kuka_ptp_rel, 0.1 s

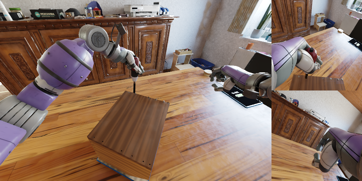R joints 28 62 12 121 49 -51 27, 540 -350 302, 52 13 -85, 85 0 52, 2, tips 18 34 107, 18 59 108, 6 43 74, -10 41 66. L joints 95 21 -46 87 67 -75 58, 591 -45 341, -20 -62 -76, -98 17 12, 0, tips 14 -41 122, 23 -45 124, 6 -48 122, -10 -44 55. Torso joints 432. Base. Head -3 38. Camera 172 -4 567, 78 -4 -62, -5 -100 0

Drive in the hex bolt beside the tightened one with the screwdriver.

; hold
